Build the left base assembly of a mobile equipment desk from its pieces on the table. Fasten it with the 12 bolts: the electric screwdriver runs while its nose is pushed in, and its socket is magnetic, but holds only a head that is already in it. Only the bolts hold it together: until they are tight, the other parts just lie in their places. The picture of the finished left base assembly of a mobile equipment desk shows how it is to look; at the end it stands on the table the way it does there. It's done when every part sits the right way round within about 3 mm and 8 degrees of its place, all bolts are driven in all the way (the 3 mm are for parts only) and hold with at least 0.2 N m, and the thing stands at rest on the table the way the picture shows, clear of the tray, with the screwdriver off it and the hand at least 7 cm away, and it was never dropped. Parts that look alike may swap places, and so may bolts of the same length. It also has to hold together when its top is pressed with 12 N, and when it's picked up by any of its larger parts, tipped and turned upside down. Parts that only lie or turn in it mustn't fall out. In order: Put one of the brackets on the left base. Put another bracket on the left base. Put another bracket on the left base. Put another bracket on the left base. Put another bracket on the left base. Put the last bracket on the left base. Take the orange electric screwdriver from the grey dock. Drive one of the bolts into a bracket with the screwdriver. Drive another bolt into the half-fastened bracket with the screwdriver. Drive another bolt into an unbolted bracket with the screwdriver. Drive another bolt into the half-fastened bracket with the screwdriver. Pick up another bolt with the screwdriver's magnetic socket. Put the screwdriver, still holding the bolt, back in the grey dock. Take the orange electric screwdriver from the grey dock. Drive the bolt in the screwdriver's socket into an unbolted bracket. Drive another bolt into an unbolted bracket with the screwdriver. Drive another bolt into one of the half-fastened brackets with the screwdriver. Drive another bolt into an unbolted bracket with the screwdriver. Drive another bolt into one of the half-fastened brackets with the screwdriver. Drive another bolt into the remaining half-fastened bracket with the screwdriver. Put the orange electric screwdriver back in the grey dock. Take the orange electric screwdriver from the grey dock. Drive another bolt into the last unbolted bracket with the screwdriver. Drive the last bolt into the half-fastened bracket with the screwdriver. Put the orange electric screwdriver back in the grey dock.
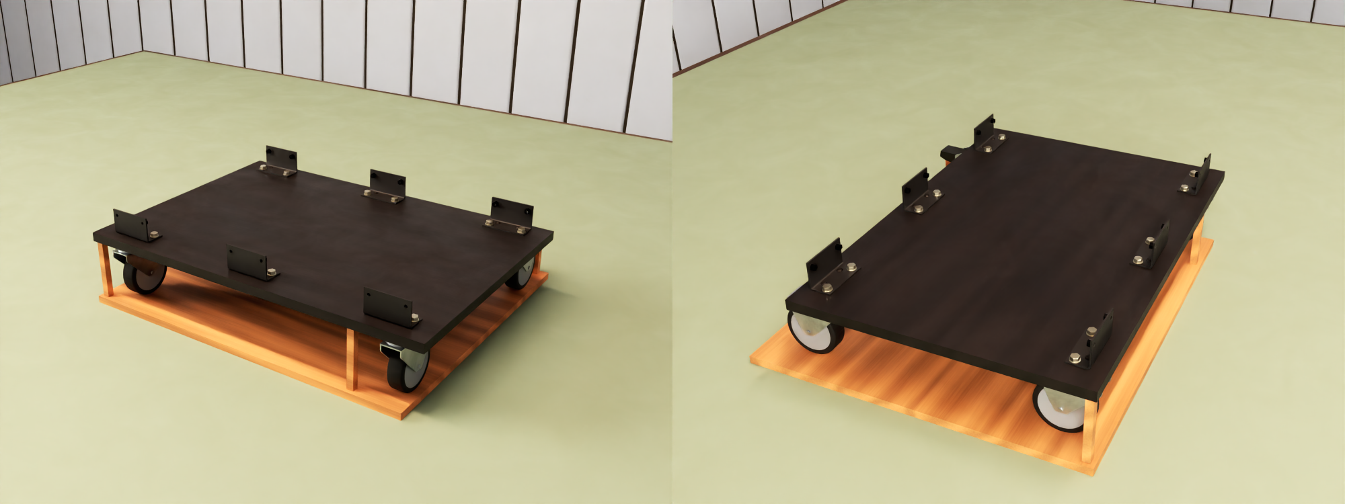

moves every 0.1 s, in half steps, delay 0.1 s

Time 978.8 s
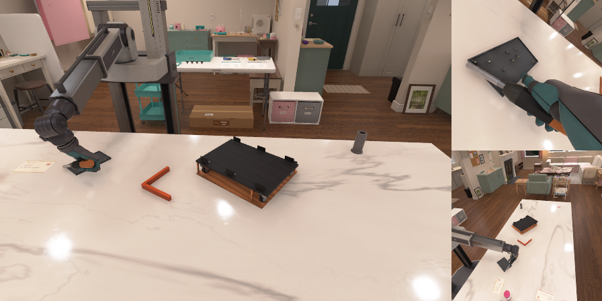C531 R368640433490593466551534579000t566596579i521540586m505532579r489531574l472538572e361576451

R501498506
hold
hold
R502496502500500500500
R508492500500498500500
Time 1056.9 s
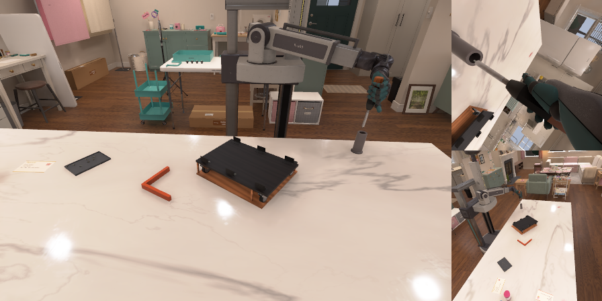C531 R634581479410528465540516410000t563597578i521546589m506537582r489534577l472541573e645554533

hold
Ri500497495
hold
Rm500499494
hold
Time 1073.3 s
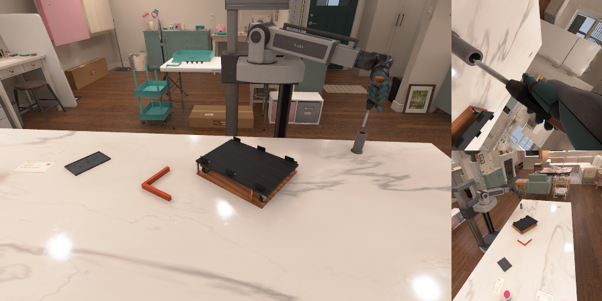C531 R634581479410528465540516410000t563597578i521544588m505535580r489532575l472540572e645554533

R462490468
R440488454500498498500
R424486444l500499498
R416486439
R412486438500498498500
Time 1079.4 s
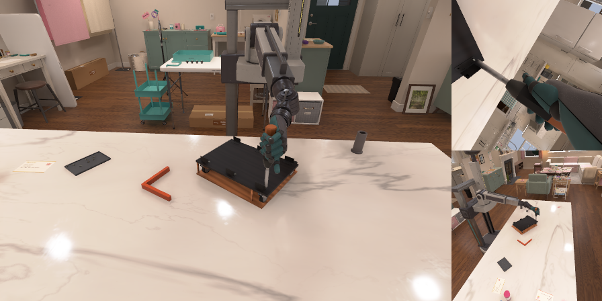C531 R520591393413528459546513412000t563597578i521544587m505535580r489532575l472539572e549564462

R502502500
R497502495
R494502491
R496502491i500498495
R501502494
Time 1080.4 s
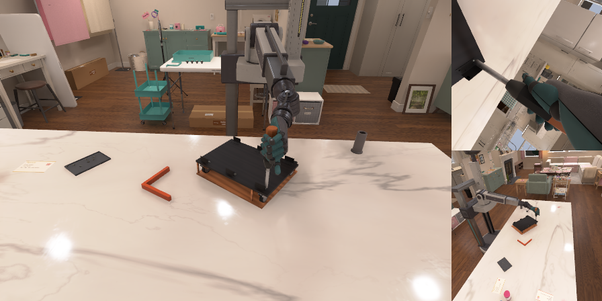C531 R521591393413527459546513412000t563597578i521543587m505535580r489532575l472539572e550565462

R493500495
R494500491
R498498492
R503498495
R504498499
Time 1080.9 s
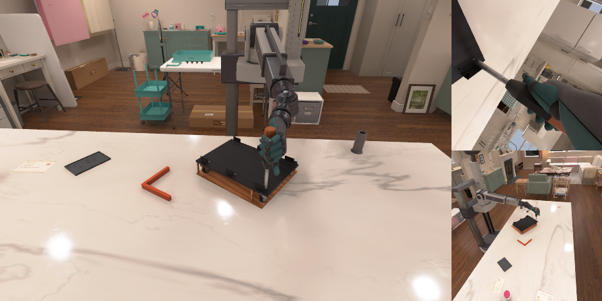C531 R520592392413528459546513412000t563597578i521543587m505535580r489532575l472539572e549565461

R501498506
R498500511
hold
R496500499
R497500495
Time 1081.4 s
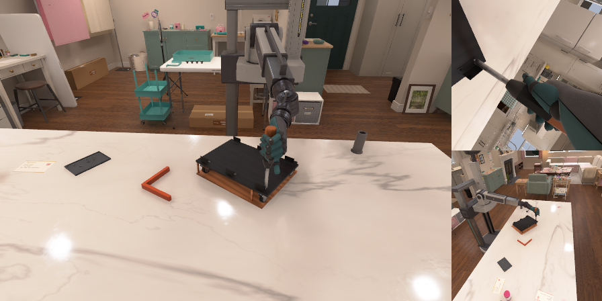C531 R520592393413528459546513412000t563597578i521543587m505535580r489532575l472539572e550565462

R497502497
R498504498
R498506500
R498506500
R498508500
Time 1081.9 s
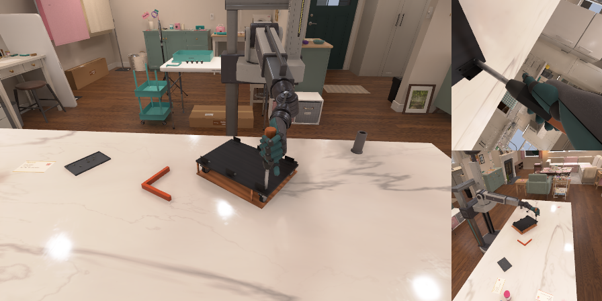C531 R520592393413528459546513412000t563597578i521543587m505535580r489532575l472539572e549565461

R498508502
R498508502
R500508500
hold
hold
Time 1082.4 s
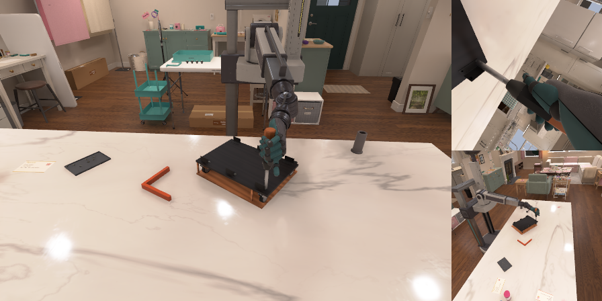C531 R520593393413528459546513412000t562598578i521543587m505535580r489532575l472539572e549566462

R500506500
hold
hold
hold
R498506500
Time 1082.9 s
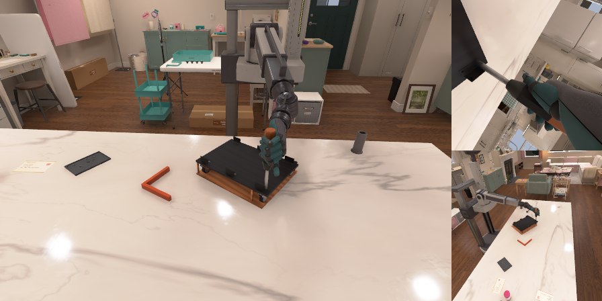C531 R520593393413528459546513412000t562598578i521543587m505535580r489532575l472539572e549566462

hold
R500506500
hold
R500508500
hold
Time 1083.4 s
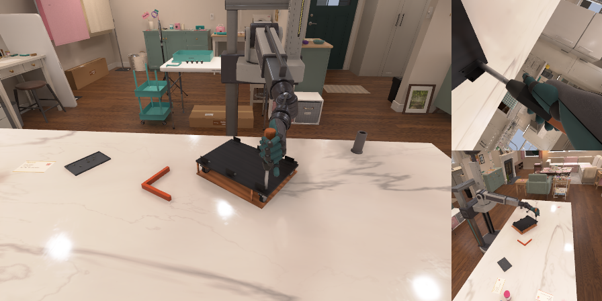C531 R520593393413528459546513412000t562598578i521543587m505535580r489532575l472539572e549567462

hold
R500506500
hold
hold
hold
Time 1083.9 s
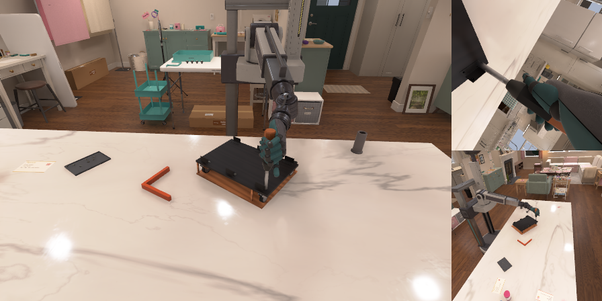C531 R520594393413528459546513412000t562598578i521543587m505535580r489532575l472539572e549567462

R500508500
hold
hold
R498506498i500497495m500499493r500499494
hold
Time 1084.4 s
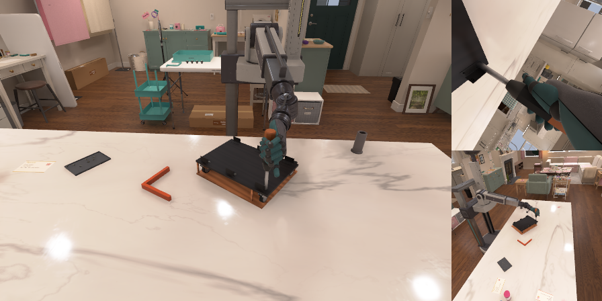C531 R520594393413528459546513412000t562597578i521543587m505535580r489532575l472539572e549567462

hold
hold
hold
hold
hold
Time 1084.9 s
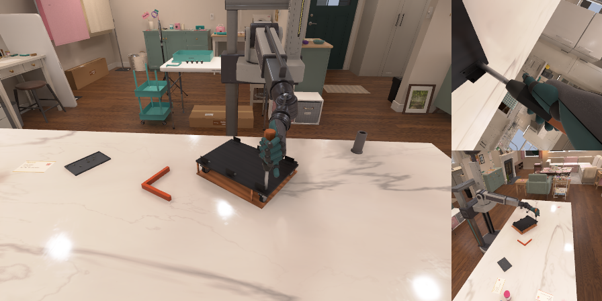C531 R520594393413529459546513412000t562597578i521543587m505534580r489532575l472539572e549567462

hold
hold
hold
hold
hold
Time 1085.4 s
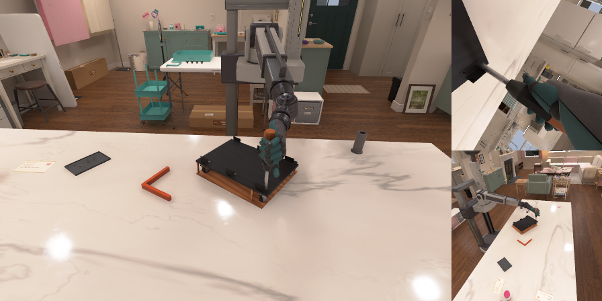C531 R520594393413529459546513412000t562597578i521543587m505534580r489532575l472539572e549567462

hold
hold
hold
hold
hold
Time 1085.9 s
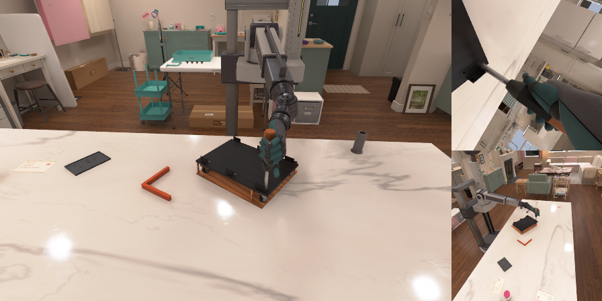C531 R520594393413529459546513412000t562597578i521543587m505534580r489532575l472539572e549567462

hold
hold
hold
hold
hold
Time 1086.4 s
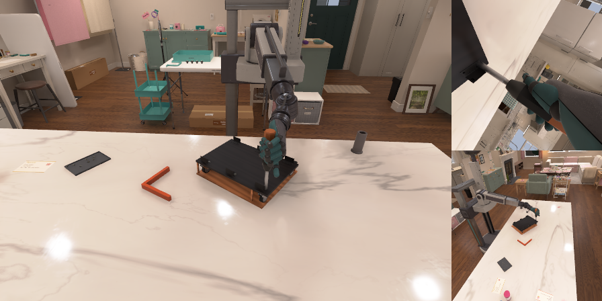C531 R520594393413529459546513412000t562597578i521543587m505534580r489532575l472539572e549567462

hold
hold
hold
hold
hold
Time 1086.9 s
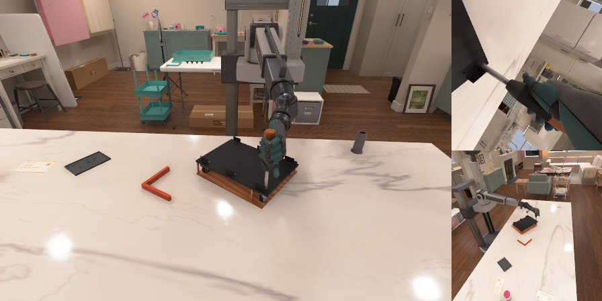C531 R520594393413529459546513412000t562597578i521543587m505534580r489532575l472539572e549567462

hold
hold
hold
hold
hold
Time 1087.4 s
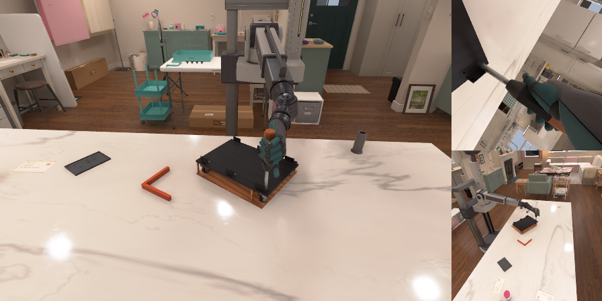C531 R520594393413529459546513412000t562597578i521543587m505534580r489532575l472539572e549567462

hold
hold
hold
hold
hold
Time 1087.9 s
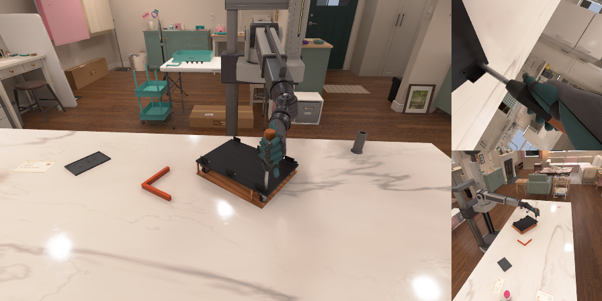C531 R520594393413529459546513412000t562597578i521543587m505534580r489532575l472539572e549567462

hold
hold
hold
hold
hold
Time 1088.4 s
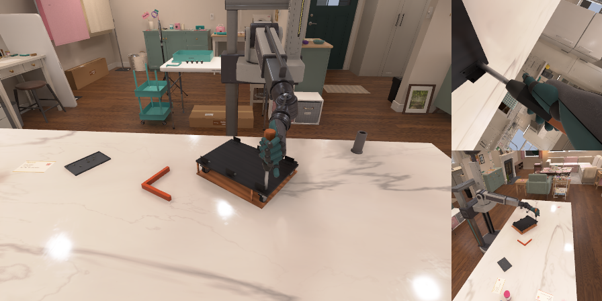C531 R520594393413529459546513412000t562597578i521543587m505534580r489532575l472539572e549567462

hold
hold
hold
hold
hold
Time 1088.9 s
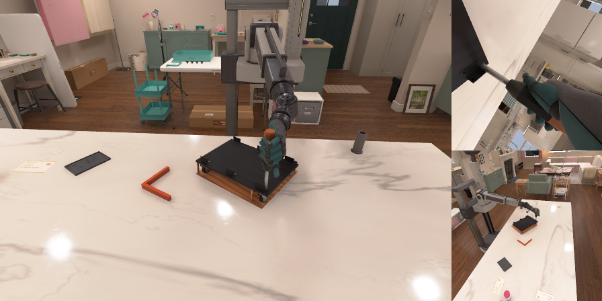C531 R520594393413529459546513412000t562597578i521543587m505534580r489532575l472539572e549567462

hold
hold
hold
hold
hold
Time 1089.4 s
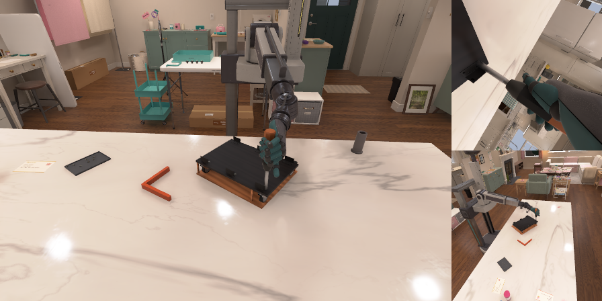C531 R520594393413529459546513412000t562597578i521543587m505534580r489532575l472539572e549567462

hold
hold
hold
hold
hold
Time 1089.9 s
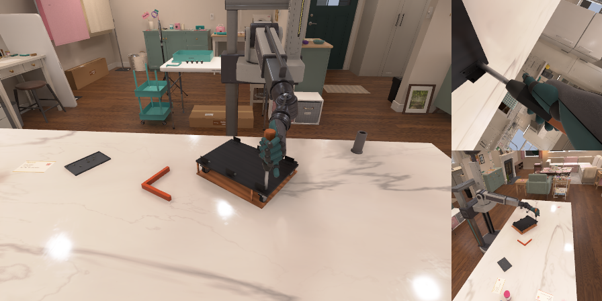C531 R520594393413529459546513412000t562597578i521543587m505534580r489532575l472539572e549567462

hold
R500504500
R500500500
R498490500
R498478500
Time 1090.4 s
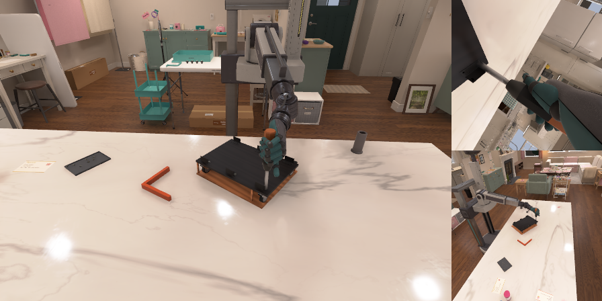C531 R520594393413528459546513412000t562597578i521543587m505534580r489532575l472539572e549567462

R498464500
R498448502
R498450502i500498495
R498462500
R500476498
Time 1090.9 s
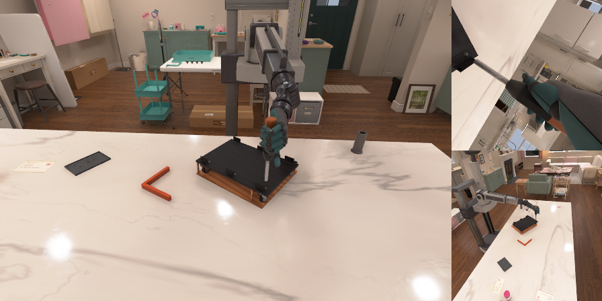C531 R520584394413528459546513412000t563597578i521543587m505534580r489532575l472539572e549559462

R500490498
hold
hold
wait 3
B500499500
B500495500
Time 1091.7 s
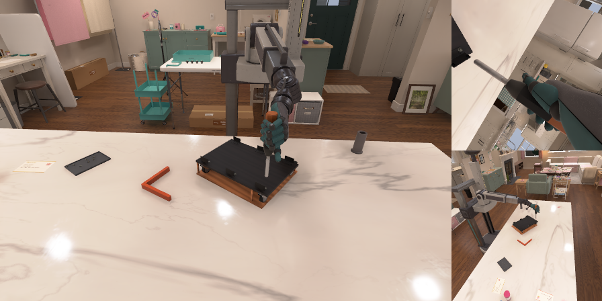C531 R520581393413528459546513412000t563597578i521543587m505534580r489532575l472539572e549556462

B501487500
B502478500
B502470501
B502463501
B503456501
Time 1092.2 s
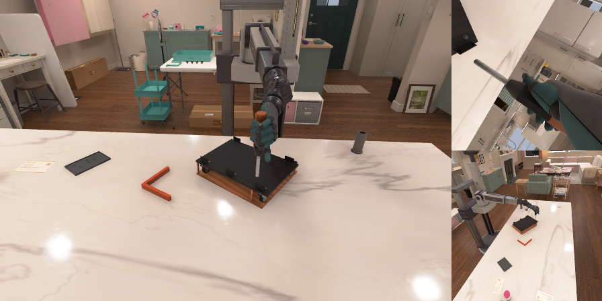C531 R511581394413528459546513412000t563597578i521543587m505534580r489532575l472539572e540556463

B504450501
B504445501
B504439501
B504435501
B505432501
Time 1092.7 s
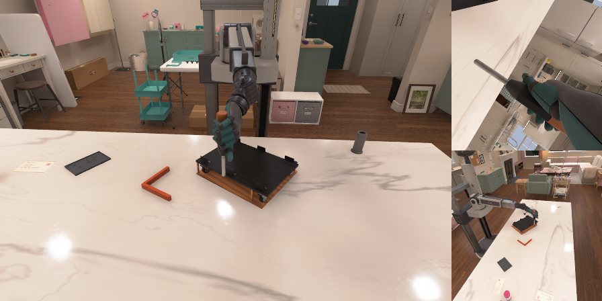C531 R484581394413528459546513412000t563597578i521543587m505534580r489532575l472539572e513556464

B505430501
B505430501
B505429501
B505431501
B505433502
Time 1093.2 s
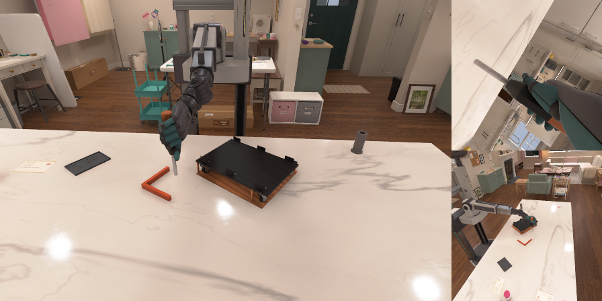C531 R447581395413528458546513412000t563597578i521543587m505534580r489532575l472539572e476556465

B504436502
B504441501
B504446501
B503452501
B503457500
